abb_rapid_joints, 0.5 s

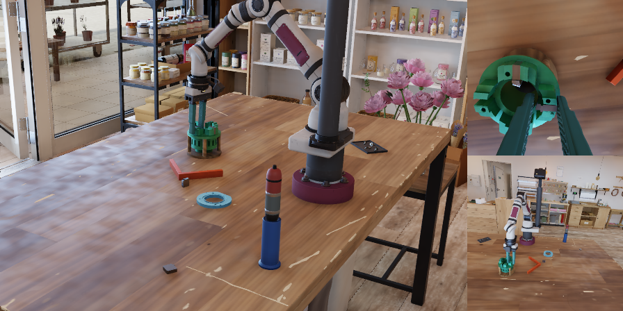R joints 7 41 90 -14 53 -9, 459 -58 89, 5 0 -100, 21 98 1, 28. Camera -580 1514 665, 47 -82 -33, -86 -51 3
MoveAbsJ [7.1,41.2,90.4,-14.1,52.7,-8.9], vmax, fine, tool0;
g_MoveTo 27.8;

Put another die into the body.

MoveAbsJ [7.4,40.6,90.7,-14.4,53.2,-9.2], vmax, fine, tool0;
